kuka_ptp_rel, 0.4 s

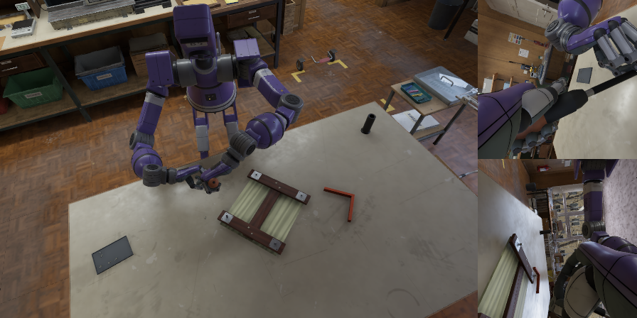R joints 70 29 -27 87 107 -76 -113, 550 -37 180, 46 66 -59, -63 71 30, 0, tips 18 41 105, 20 52 106, 6 44 64, -10 42 57. L joints 115 27 -75 80 89 -46 -53, 668 -17 278, 61 -12 -78, 3 99 -12, 0, tips 65 -96 79, 21 -30 73, 5 -26 65, -11 -25 60. Torso joints 384. Base. Camera 1161 64 1119, -61 3 -79, 11 99 -5

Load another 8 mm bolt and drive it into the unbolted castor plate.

R: PTP_REL {A1 1.27, A2 -1.53, A3 0.16, A4 -4.33, A5 2.75, A6 -3.56, A7 -3.13}
L: PTP_REL {A1 -1.89, A2 -0.08, A3 2.38, A4 -1.41, A5 4.39, A6 0.22, A7 -6.92}
